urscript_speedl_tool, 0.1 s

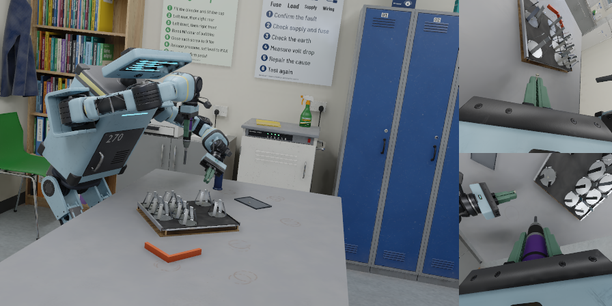R -140 353 2089, 1 100 0, -24 0 -97, 33. L -39 558 2137, -20 53 -82, -85 -51 -12, 2. Base. Camera 649, 2 20 98, 99 -11 0

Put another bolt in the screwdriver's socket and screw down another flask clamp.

speedl(in_tool([0.000, 0.000, 0.000, 0.00, 0.00, 0.00]), a=5) # right
rq_move(255) # right
speedl(in_tool([-0.007, 0.137, 0.022, -0.36, 0.64, 0.84]), a=5) # left
rq_move(255) # left
set_base([0.000, 0.000, 0.00])
